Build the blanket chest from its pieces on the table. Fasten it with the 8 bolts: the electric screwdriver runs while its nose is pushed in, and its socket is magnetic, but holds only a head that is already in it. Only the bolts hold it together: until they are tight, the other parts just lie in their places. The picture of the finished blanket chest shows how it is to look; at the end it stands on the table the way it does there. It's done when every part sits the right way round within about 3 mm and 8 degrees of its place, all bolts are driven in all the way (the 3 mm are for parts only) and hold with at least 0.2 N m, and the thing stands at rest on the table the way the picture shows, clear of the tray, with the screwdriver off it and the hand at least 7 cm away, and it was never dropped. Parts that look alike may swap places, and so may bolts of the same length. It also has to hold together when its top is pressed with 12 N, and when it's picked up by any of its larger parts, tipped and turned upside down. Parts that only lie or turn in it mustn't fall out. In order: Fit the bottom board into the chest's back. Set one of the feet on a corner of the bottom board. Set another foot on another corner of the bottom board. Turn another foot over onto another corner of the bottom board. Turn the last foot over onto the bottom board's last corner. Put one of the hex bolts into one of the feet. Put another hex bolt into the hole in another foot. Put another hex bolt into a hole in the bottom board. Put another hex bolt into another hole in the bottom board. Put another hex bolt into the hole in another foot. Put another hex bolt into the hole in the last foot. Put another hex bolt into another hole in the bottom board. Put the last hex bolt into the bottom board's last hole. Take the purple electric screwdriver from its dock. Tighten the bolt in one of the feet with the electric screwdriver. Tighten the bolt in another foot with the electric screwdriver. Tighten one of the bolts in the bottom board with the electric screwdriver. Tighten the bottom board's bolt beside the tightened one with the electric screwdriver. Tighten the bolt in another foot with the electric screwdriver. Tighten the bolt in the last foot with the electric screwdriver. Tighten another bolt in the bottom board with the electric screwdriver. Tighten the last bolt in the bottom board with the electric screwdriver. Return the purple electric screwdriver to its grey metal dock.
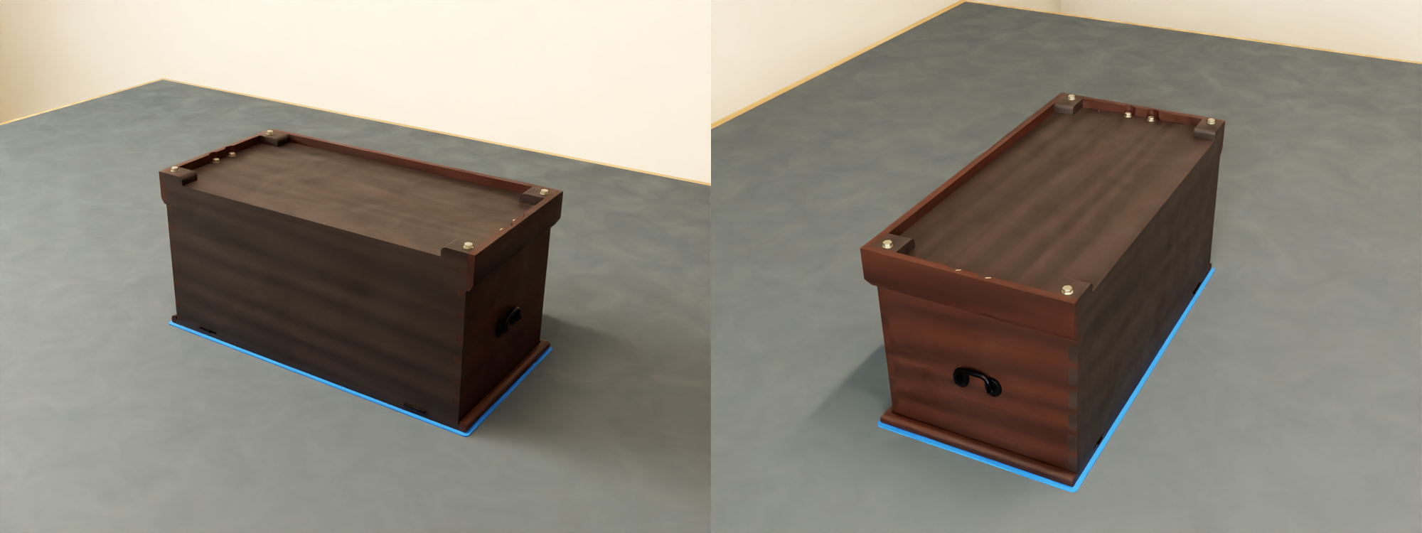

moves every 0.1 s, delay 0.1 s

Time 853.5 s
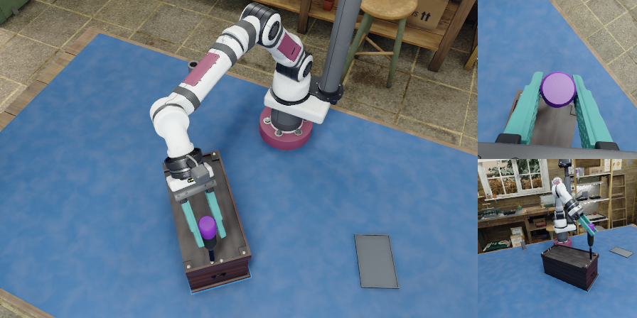C555 R490694333528577443410500457035

hold
hold
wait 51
R500501500
R500503500
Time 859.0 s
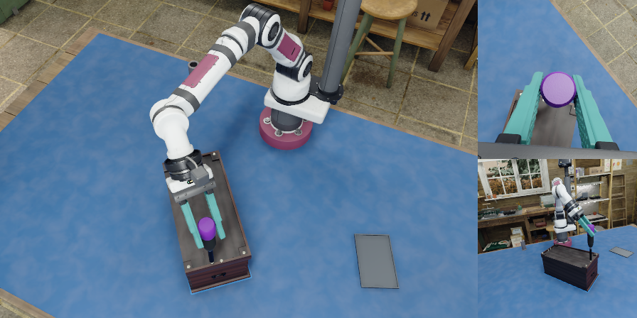C555 R490694333527577443410500457035

R500503500
R500502500
hold
R500500500
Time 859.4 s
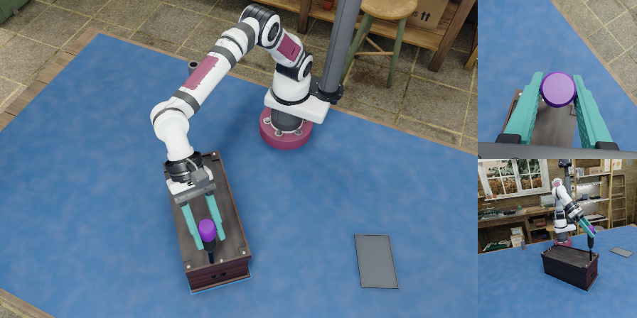C555 R490696333527577443410500457035

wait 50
R500500501
hold
hold
R500500500
R501501500
R501501500
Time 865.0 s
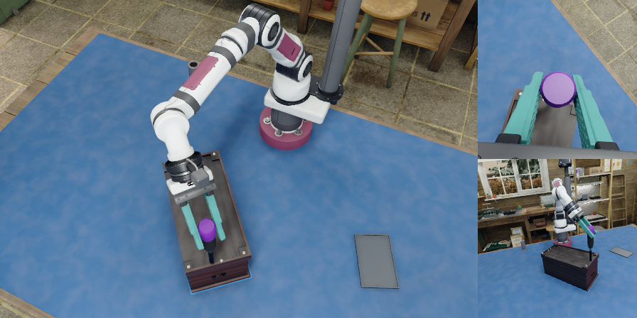C555 R490696333527577443410500457035

R500501500
hold
R500501500
hold
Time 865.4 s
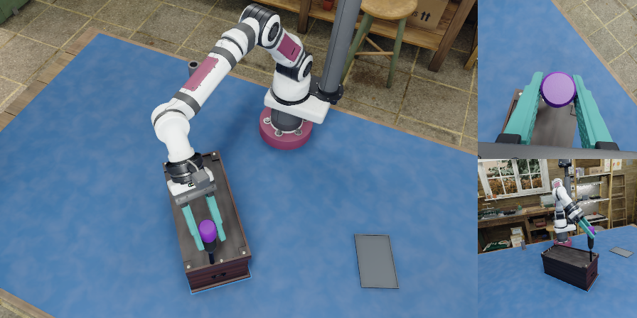C555 R490697333527577443410500457035

R500500500
hold
hold
hold
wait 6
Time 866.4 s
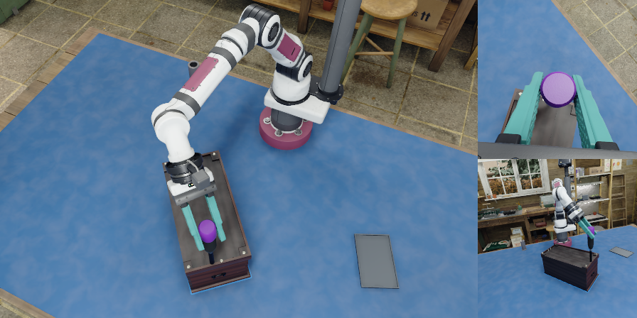C555 R490697333527578443410500457035

R500501500
R500502500
R500504500
R501505500
hold
